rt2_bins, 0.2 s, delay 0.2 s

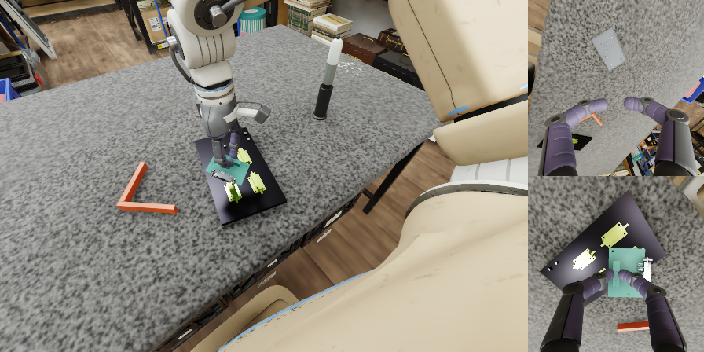R 397 -183 107, -1 -5 -100, -59 81 -4, 4, tips 0 -10 146, 0 11 146. L 387 370 301, 34 0 -94, 81 50 30, 20, tips 0 18 130, 0 -18 131. Base. Head -37 52. Camera 98 -44 456, 49 -37 -79, -60 -80 0

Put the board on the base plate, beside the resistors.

0 138 121 126 139 132 75 255 128 128 128 128 128 128 128 128 128 128 128 128 214 128 128 128 128 128 128 128 128 128 128 128
